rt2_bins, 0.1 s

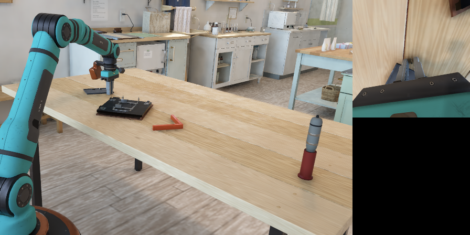R 812 405 775, 0 0 -100, -93 -36 0, 15. Base. Camera -366 -1097 1297, 72 62 -32, 67 -74 7

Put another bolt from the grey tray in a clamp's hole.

0 128 128 127 128 128 128 220 128 128 128
